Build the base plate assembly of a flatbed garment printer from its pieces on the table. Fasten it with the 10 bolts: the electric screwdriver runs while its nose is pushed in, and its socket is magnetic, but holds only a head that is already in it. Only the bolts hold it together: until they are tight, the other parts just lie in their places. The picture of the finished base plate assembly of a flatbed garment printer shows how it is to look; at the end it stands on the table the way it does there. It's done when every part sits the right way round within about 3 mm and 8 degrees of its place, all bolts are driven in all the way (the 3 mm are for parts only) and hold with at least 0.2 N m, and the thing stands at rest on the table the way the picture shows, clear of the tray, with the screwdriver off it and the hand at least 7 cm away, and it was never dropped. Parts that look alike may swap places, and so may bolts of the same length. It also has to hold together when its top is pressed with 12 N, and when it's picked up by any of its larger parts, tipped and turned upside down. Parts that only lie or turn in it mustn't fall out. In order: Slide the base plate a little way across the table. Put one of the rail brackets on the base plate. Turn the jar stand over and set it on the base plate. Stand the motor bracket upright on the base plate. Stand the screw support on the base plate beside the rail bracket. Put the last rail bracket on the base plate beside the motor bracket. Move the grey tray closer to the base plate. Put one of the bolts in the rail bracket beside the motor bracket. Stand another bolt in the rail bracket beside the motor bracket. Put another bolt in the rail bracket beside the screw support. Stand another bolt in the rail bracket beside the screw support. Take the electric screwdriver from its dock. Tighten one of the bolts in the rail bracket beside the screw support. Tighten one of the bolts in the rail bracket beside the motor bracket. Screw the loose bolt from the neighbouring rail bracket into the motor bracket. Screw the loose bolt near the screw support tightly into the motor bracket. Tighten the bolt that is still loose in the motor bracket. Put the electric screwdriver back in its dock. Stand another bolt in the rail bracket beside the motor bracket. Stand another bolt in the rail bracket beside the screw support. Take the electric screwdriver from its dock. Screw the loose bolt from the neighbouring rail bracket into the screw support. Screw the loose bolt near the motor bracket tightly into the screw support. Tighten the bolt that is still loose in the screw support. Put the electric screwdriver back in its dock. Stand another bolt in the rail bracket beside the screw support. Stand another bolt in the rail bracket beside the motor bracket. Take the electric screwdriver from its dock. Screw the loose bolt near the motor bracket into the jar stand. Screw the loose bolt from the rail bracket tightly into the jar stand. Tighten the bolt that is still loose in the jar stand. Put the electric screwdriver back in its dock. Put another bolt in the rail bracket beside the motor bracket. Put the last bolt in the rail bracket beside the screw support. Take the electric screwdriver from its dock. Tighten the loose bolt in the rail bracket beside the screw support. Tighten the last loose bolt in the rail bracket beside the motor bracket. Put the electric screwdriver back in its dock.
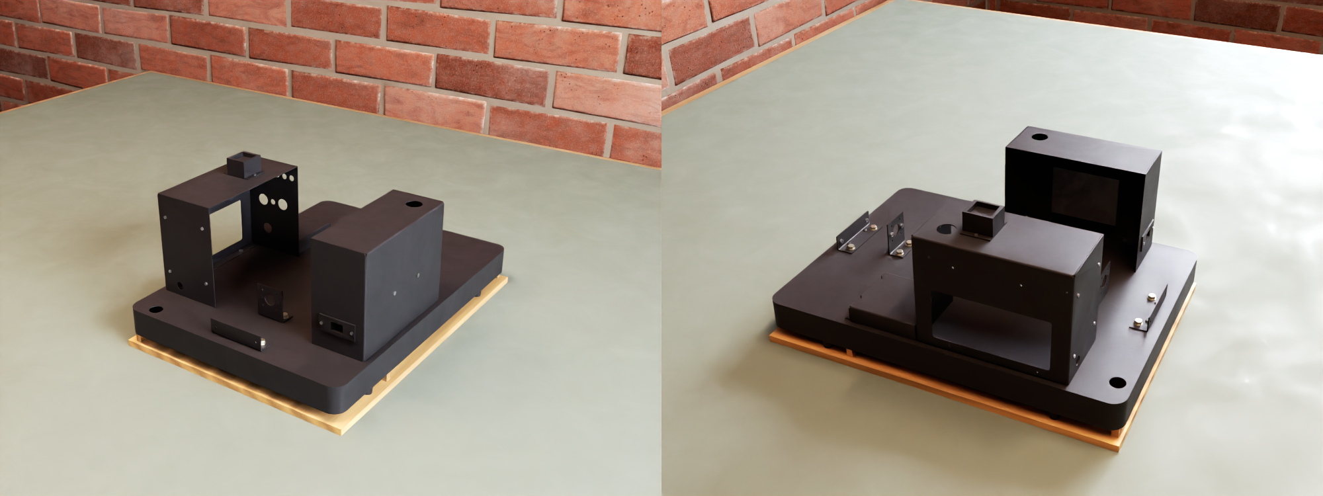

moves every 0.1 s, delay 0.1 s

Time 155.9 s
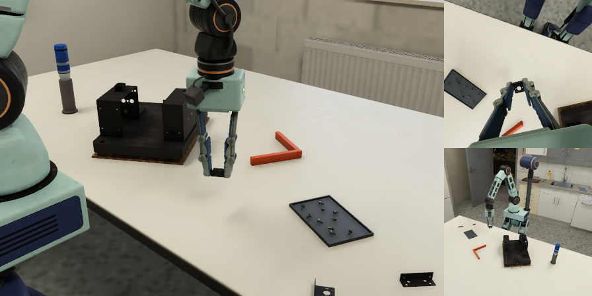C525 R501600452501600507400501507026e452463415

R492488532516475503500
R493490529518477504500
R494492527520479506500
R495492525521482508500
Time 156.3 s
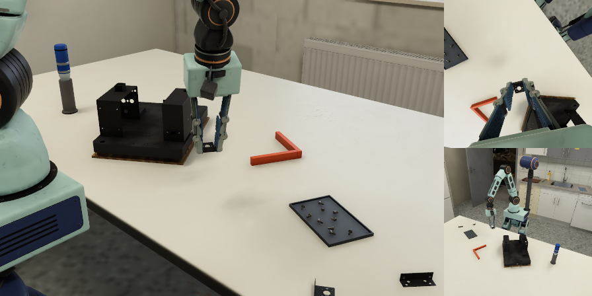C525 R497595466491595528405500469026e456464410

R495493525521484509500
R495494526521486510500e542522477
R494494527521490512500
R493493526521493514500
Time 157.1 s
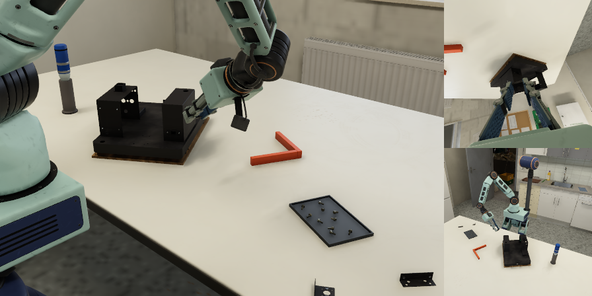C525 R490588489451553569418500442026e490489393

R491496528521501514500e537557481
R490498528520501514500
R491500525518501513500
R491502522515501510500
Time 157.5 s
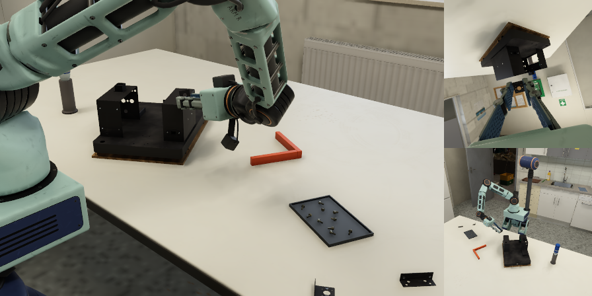C525 R485587503443514581418500443026e505514388

R494501515510501507500
R496501509506501505500
R497501504503500502500
hold
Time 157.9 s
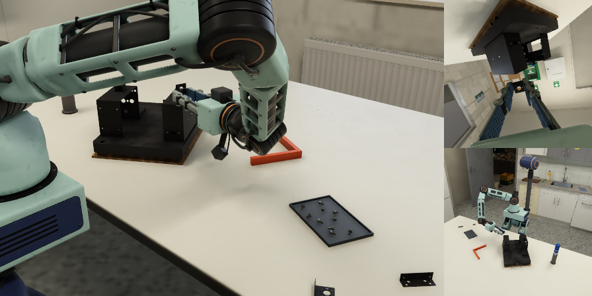C525 R483587508443501582418499443026e509526388

R500500500
hold
hold
hold
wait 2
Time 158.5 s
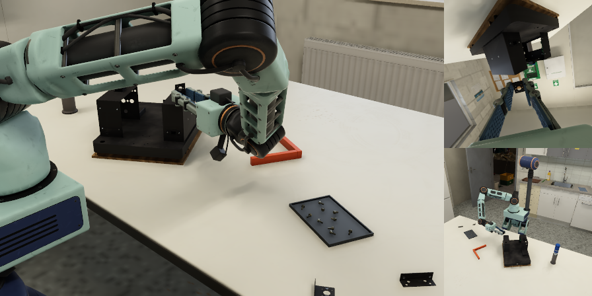C525 R483587508443501582418500443026e509526389

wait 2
R500502500
R500504501499500500500
R500505501
R499505501499500499500
R499505501
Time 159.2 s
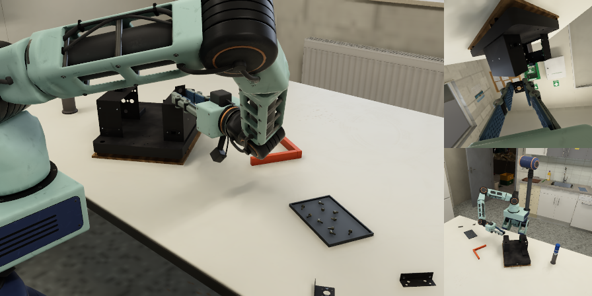C525 R483589508443502582418499443026e509526389

R499505501499500499500
R500504500
R500502500
hold
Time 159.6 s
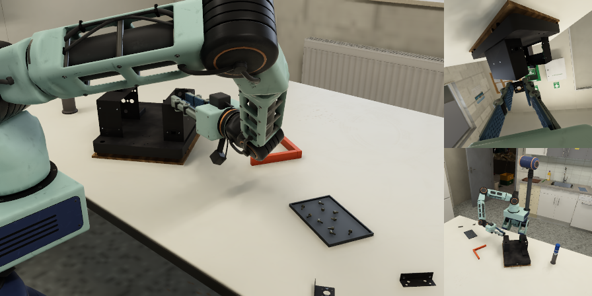C525 R482591508443503582418500443026e509527390

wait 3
R500501500
R500503500
R500504500
hold
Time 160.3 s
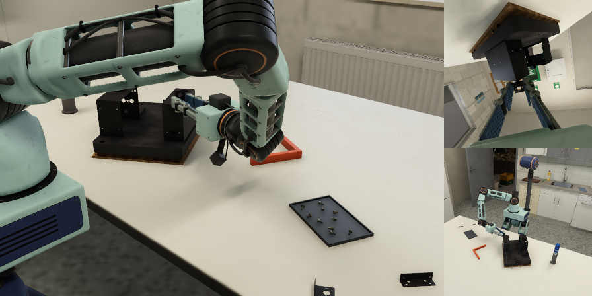C525 R482592508443503582418500443026e510528390

hold
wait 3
R500501500500500500507
hold
R500501500499500500508
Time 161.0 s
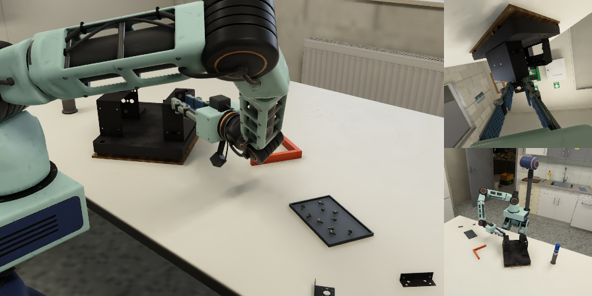C525 R482592508443503582418500443027e510528390

hold
R500501500500500500490
R500501500500500500515
hold
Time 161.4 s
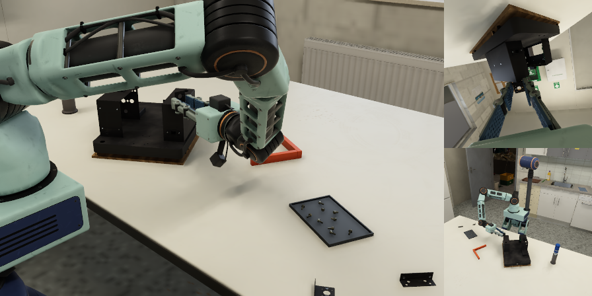C525 R482592508443503582418500443027e510528390

hold
R499500500500500500487
hold
hold
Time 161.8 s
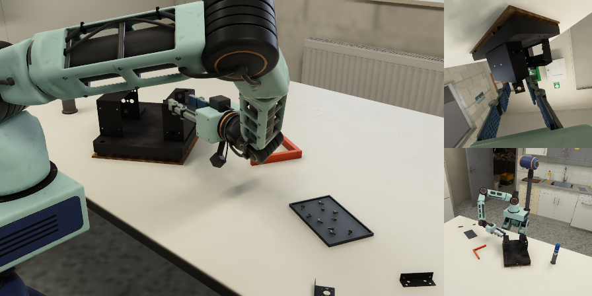C525 R482592508443503582418500443035e510528390

hold
hold
hold
R501500500500500500510
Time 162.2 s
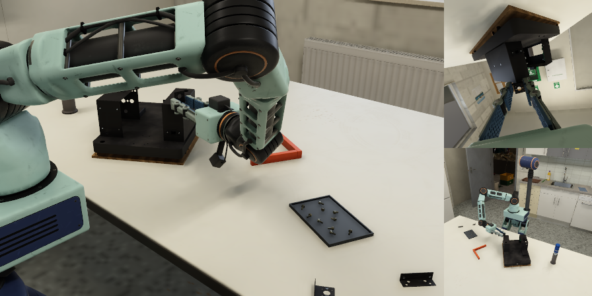C525 R482592508443503582418500443028e510528390

hold
R500500500
hold
hold
hold
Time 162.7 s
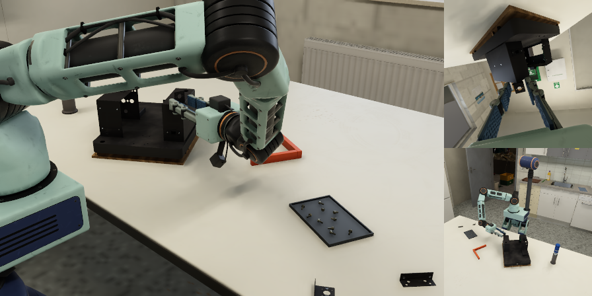C525 R482592508443503582418500443038e510528390

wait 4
R500499500
R500497500
R500495500
R500496500
hold
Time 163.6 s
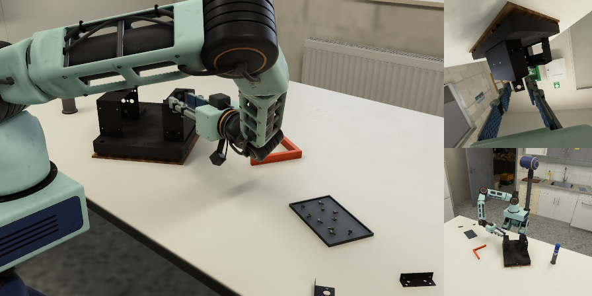C525 R482591508443503582418499443038e509527390

hold
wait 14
R500499500
R500495500
R500489500
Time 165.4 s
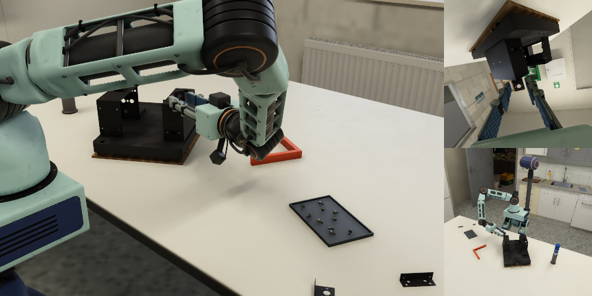C525 R482590508443503582418499443038e509526390

R501483500499499499500
R501479500498497498503
R501479499495494497500
R503483499492490494493
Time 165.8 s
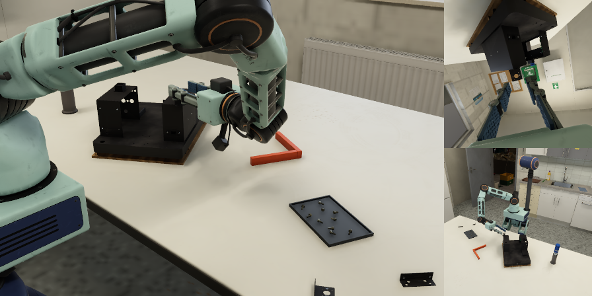C525 R483580508438510578421499438041e506516392

R504489499489485490500
R504494499487481487495
R504496500487479485500
R505498500488478483500
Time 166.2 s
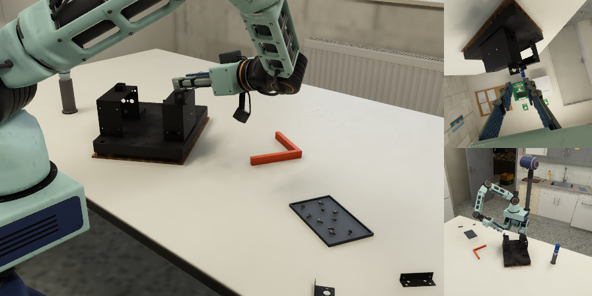C525 R485577508424537554442500418032e500502407

R504498500488478482500
R503498500490478481495
R503498501492478480500
R502499501493478479500
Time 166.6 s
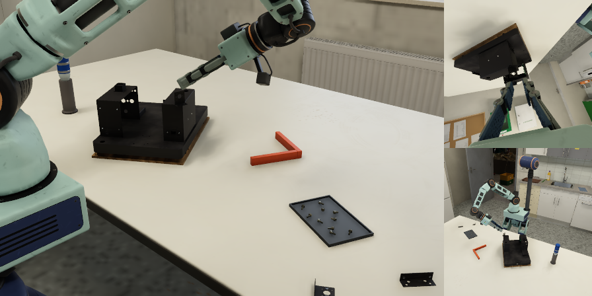C525 R487576508425561526468501405027e494496425

R501499500495478478500
R501499499497478478496
R501499499498478478500
R499498500500478478500e477482512
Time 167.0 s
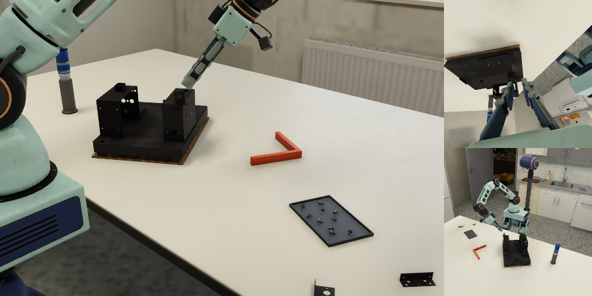C525 R487576508445584500500501400023e484489435

R498498500502478478497
R499498499504478479495
R499498499506478479500
R499498499507480481500
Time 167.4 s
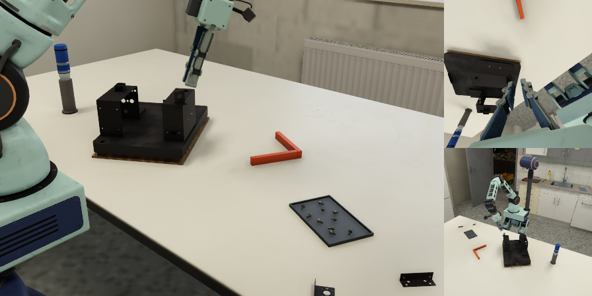C525 R487575508477597492534501406018e472479435

R499498498507482483500
R499499498507485486497
R499500498505489491500
R499500499503494495500
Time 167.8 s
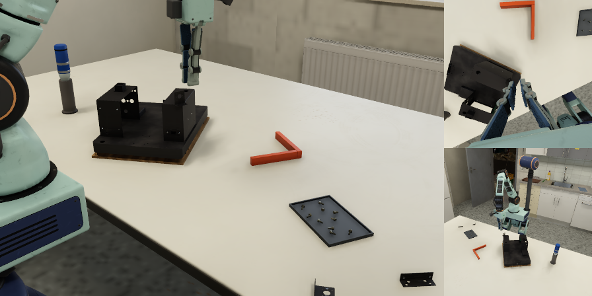C525 R486574507499600499555500416015e462471430

hold
R499499500500499500500
R500500500
hold
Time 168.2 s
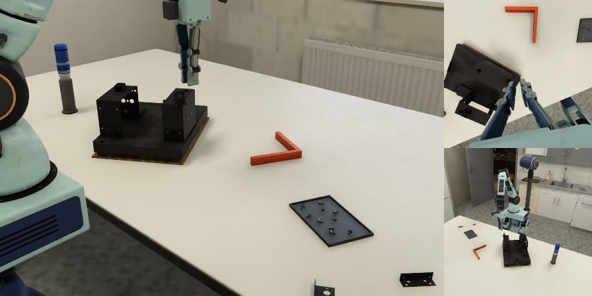C525 R486574507500600500557500418015e461470429

hold
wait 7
R498501502
R496503506
R494506510
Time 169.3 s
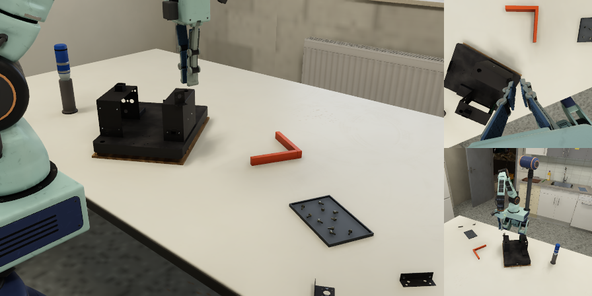C525 R485575508500600500557500418015e462471430

R492509512
R491512513
R492513511
R495512507
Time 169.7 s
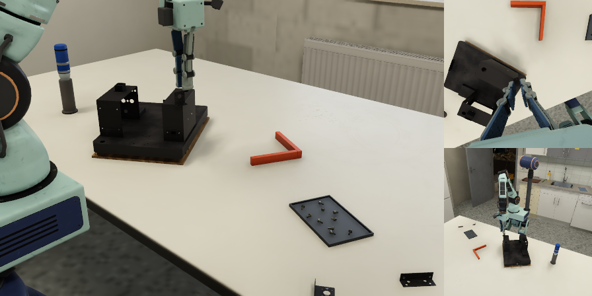C525 R481580513500600500557500418015e463473435

R497511504
R499507502e505503501
R500504501
hold
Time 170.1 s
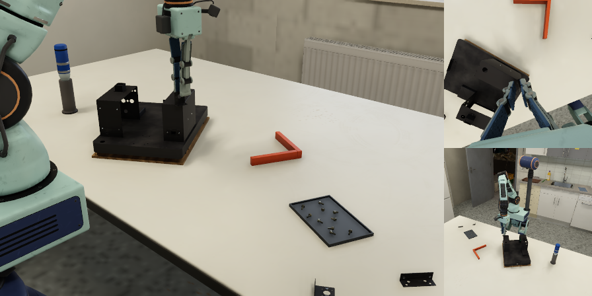C525 R481583514500600500557500418015e465475437

hold
hold
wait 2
R500500500500500500485
hold
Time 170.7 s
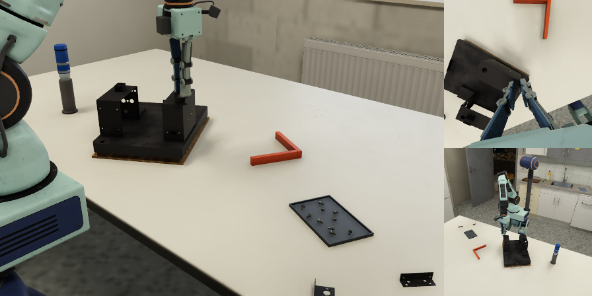C525 R481583514500600500557500418008e465475437

hold
hold
hold
hold
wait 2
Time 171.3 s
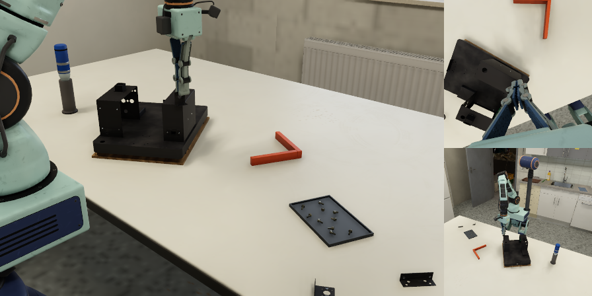C525 R481583514500600500557500418000e465475437

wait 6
R500499499
R501497497
R502496494
R503497490
R503500488
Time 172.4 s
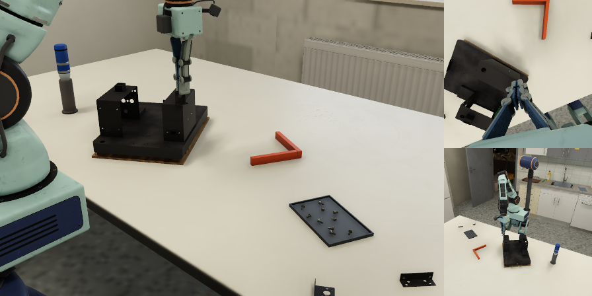C525 R481582512500600500557500418000e464474434

R503504487
R503507489
R503508493
R501507497
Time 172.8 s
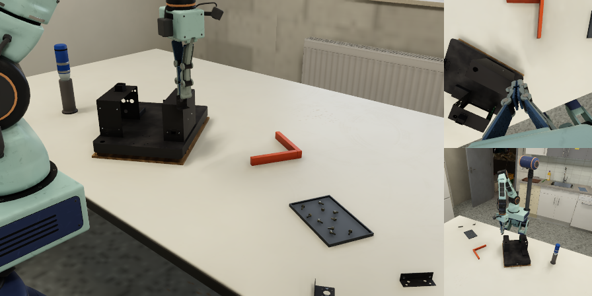C525 R483584507500600500557500418000e464473432

R500504499
R500501500
hold
hold
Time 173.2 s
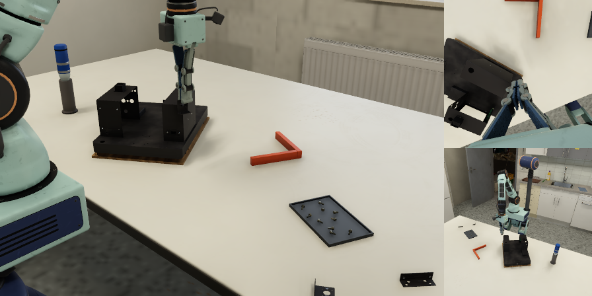C525 R483585507500600500557500418000e464473432

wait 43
R500497500
R499493501500498500500
R497489502500493500500
R495489503500488500500
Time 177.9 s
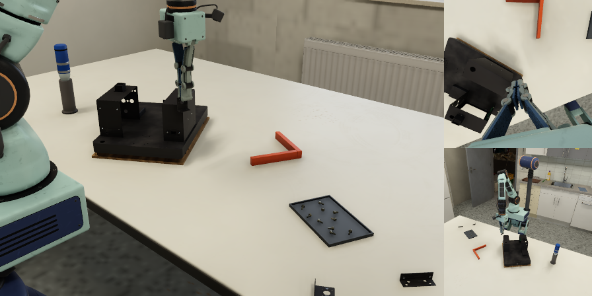C525 R482583507500600500561500421000e463472432

R492491504500481500500
R489493506500474500500
R486496508500468500500e507504500
R485499508500465500500
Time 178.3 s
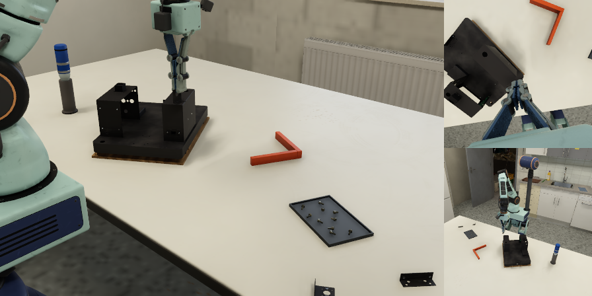C525 R477580510500600500586500449000e464472431

R485501508500465500500
R484501508500465501500
R484500508500465501500
R485500507500465500500
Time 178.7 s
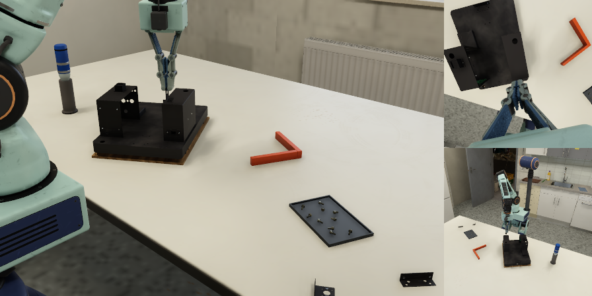C525 R471580513500600500600500501000e467475433

R484500506500465500500e510507503
R483500506500465500500
R485500506500465500500
R484500506500464501500
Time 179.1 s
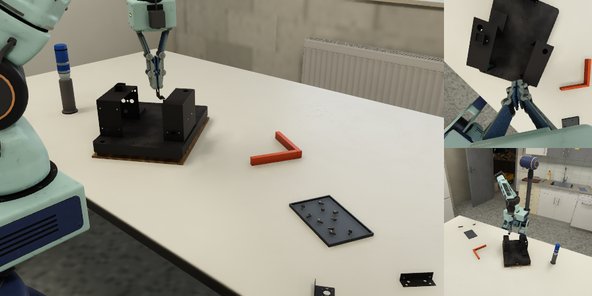C525 R463580516500600500585500553000e471478434

R485500506500465500500
R485501505500464500500e511511505
R486502504500466500500
R490505503500470501500
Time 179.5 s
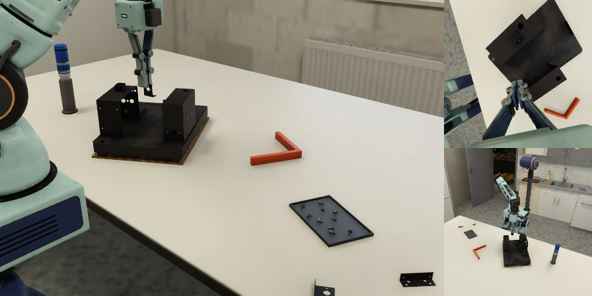C525 R457580518500600500541500591000e475482437

R491512502500475501500
R494520501500482500500
R496528501501490500500
R497532500501495500500
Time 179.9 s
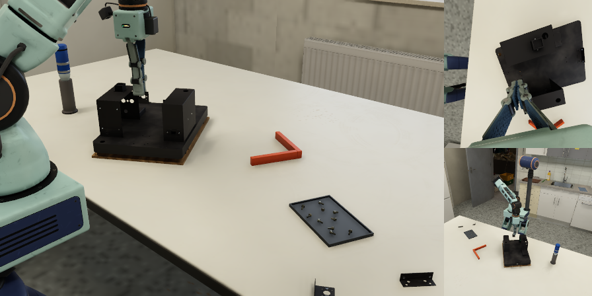C525 R454588519500600500519500598000e479487440

R499531500e508513510
R500526500
R500519500
R500512500
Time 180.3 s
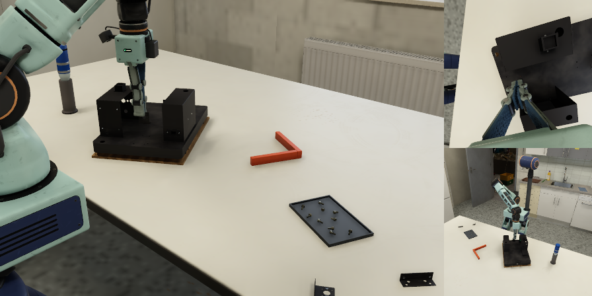C525 R454600519500600500518500598000e481492444

hold
hold
R500500500
hold
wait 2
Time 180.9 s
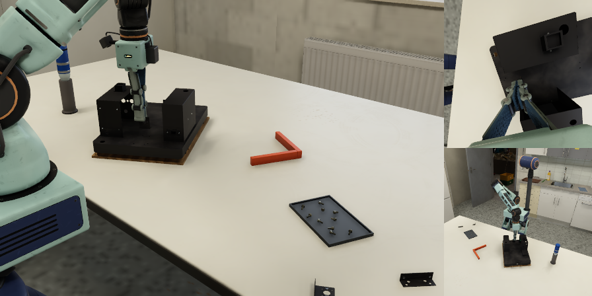C525 R454601519500600501518500598000e481492445

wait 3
R500503500
R500506500
R499509500
R499509500
R499507501
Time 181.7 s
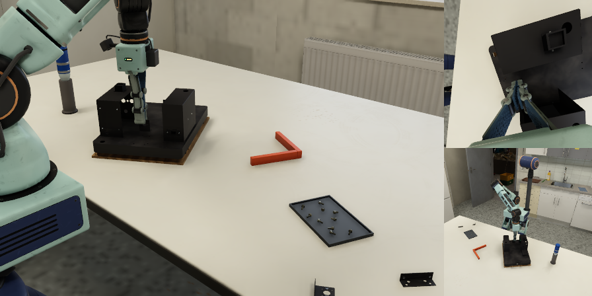C525 R454604519500600500518500598000e482494446

R500504501
R501502500
hold
hold
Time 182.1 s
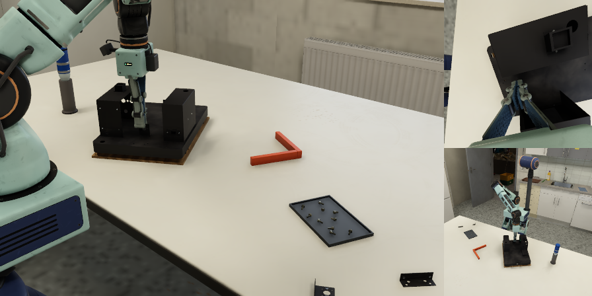C525 R454606519500600501518500598000e482494447

R500500500
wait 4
R500500500501500500500
hold
hold
